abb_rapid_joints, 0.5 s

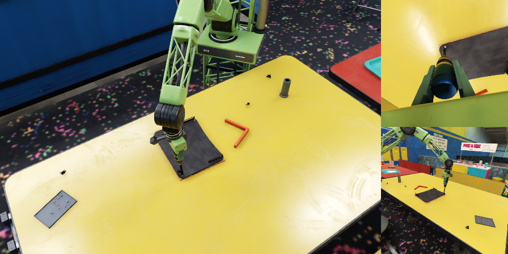R joints -4 50 80 4 52 44, 986 76 911, -5 6 -100, -69 -73 -1, 36. Torso joints 630. Base. Camera 1731 430 1971, -63 -25 -73, -34 94 -3
MoveAbsJ [-3.9,50.2,80.4,4.4,51.9,44.4], vmax, fine, tool0;
g_MoveTo 35.5;
Set_torso [630.1];
Set_base [0.0,0.0,0.0];

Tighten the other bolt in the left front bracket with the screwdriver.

MoveAbsJ [-2.4,52.2,76.2,7.3,57.3,41.3], vmax, fine, tool0;
g_MoveTo 25.8;
Set_base [-0.1,0.0,0.0];
